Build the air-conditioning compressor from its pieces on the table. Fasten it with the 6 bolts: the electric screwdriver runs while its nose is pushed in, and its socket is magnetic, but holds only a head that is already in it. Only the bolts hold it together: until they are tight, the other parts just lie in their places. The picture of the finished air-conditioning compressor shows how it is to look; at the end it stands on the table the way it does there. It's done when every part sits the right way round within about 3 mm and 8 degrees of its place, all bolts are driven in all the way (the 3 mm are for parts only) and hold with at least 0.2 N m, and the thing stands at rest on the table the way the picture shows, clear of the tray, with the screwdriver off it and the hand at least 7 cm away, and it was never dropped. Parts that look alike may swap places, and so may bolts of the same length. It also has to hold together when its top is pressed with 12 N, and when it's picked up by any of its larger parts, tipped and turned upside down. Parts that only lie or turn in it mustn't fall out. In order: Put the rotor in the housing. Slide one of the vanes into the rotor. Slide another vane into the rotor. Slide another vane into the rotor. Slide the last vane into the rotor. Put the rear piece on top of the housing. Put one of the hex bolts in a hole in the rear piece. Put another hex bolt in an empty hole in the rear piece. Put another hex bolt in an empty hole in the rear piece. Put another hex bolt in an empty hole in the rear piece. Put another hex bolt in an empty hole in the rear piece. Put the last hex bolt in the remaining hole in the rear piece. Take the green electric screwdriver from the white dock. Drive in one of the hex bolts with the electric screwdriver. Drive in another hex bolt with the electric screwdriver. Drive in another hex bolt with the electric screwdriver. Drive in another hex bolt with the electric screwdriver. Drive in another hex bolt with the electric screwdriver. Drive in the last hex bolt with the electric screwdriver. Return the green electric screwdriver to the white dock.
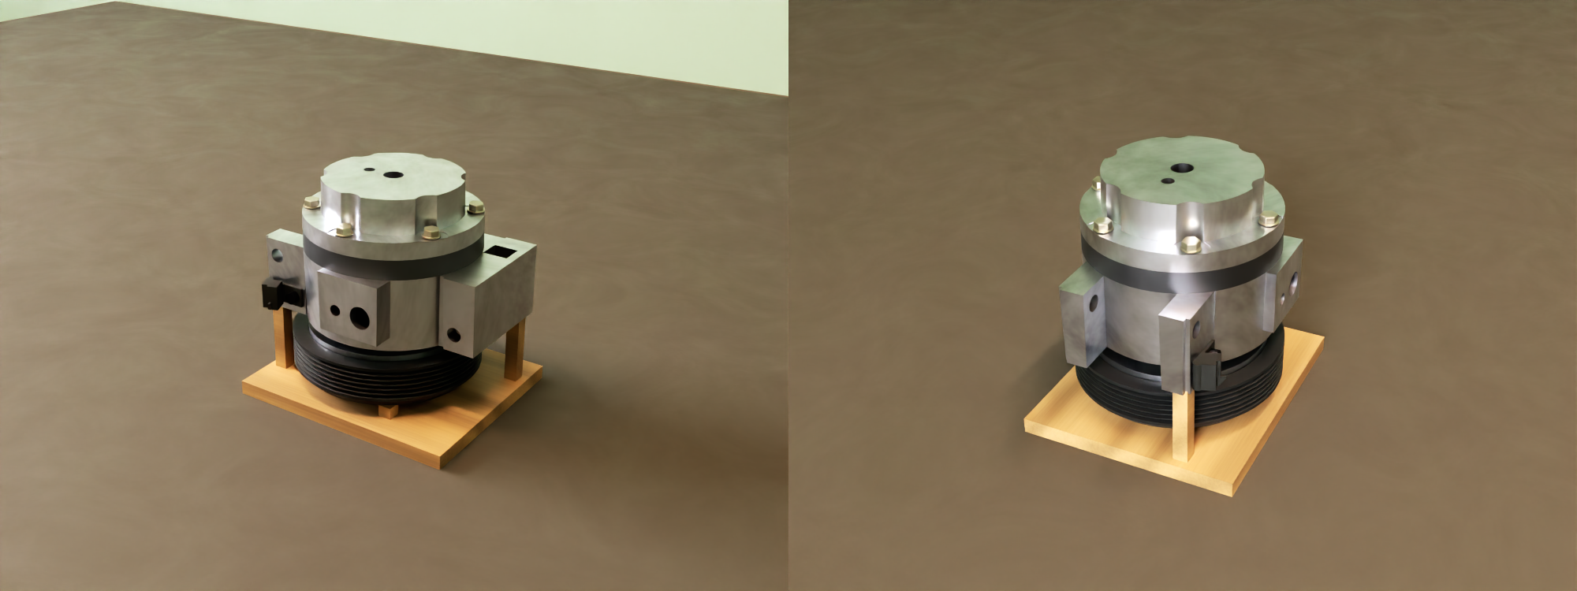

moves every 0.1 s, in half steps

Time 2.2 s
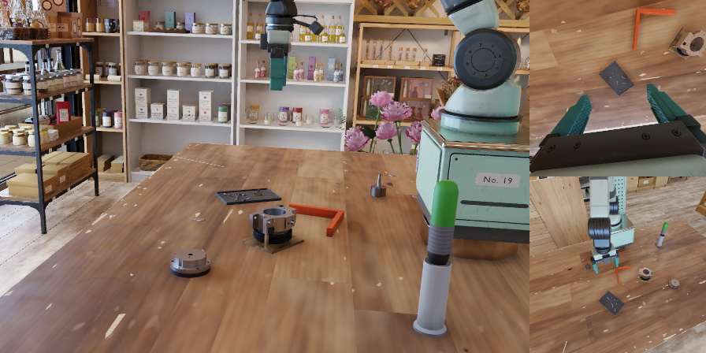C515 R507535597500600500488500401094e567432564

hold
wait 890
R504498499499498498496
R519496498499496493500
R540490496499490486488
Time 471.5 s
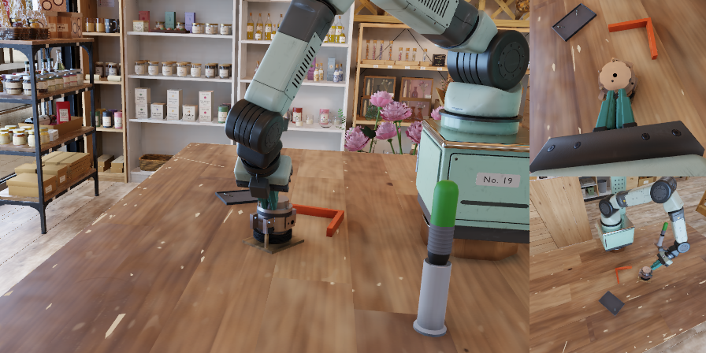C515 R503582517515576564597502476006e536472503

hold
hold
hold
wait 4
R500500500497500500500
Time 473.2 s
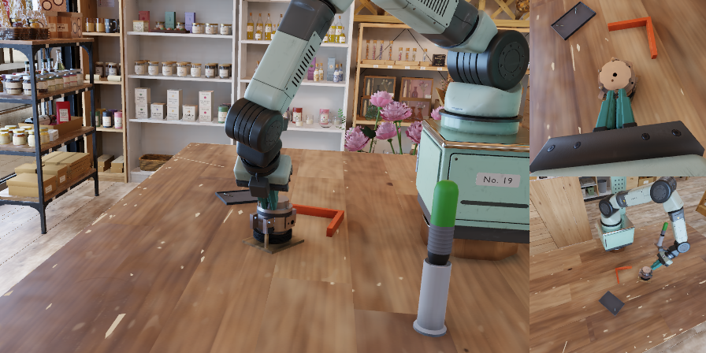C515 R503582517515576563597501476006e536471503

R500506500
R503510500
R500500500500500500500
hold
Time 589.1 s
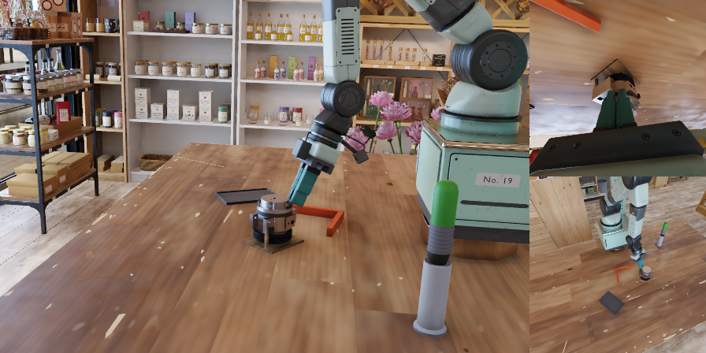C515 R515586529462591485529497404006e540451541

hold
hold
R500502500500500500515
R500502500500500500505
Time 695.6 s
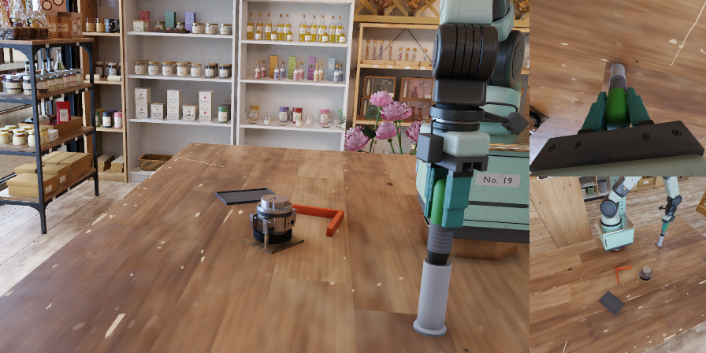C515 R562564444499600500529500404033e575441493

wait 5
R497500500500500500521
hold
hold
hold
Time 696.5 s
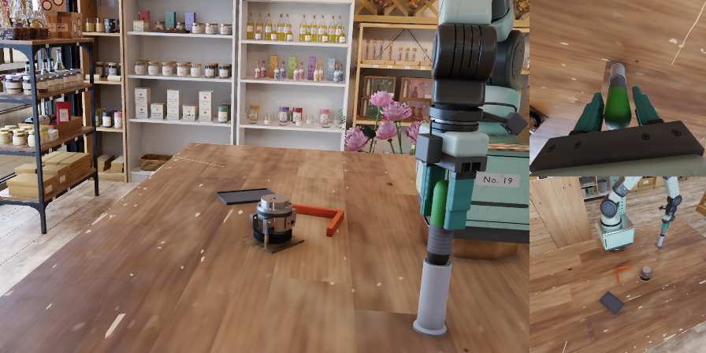C515 R561564444500600500529500404054e574441493

hold
hold
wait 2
R500496500500500500504
R503482500
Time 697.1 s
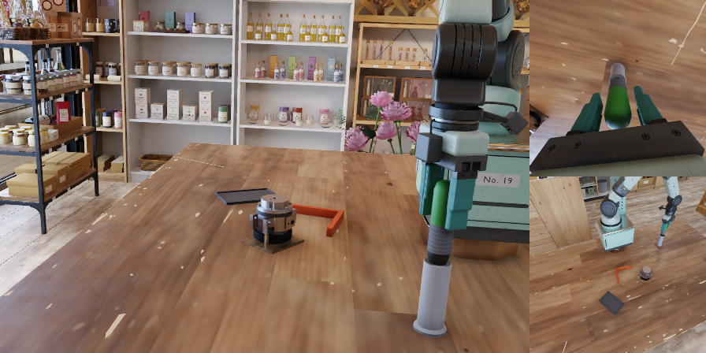C515 R562563444499600500529500404054e575441493

R503462500500500500513
R501442502
R500432503500500500509
R497428502
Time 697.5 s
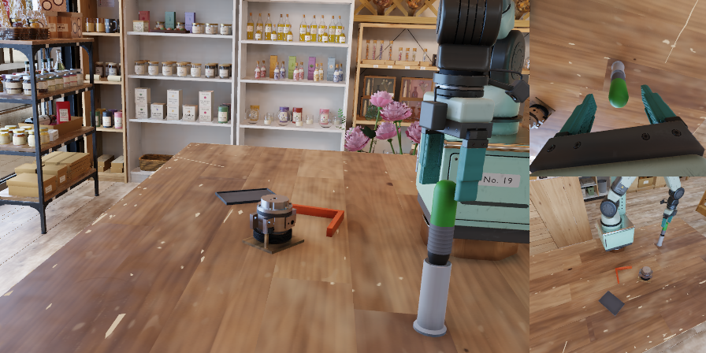C515 R562551444499600500529500404076e578436499

R497436500502500499504
R499452498
R500470497
R499486498
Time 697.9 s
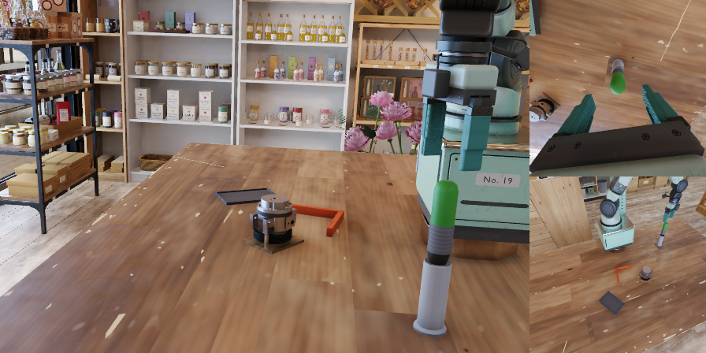C515 R561542444500600500529500404080e581432504

R500496500
hold
hold
hold
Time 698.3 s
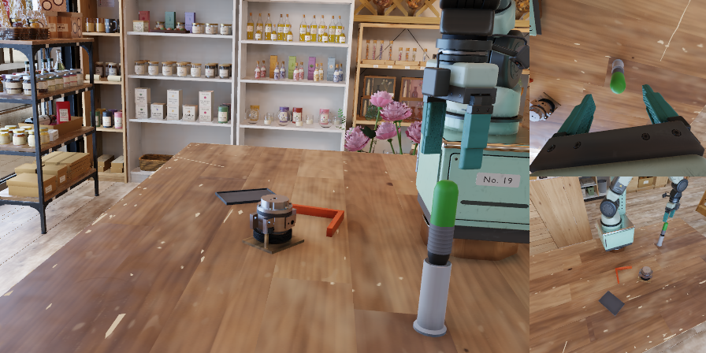C515 R562542444500600500529501404080e581432505

hold
hold
hold
hold
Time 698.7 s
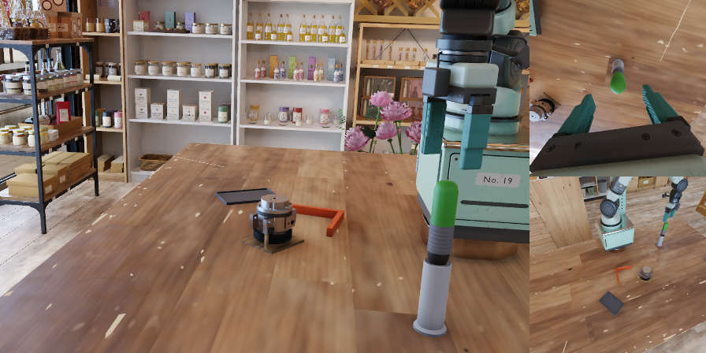C515 R562542444500600500529501404080e581432505

done
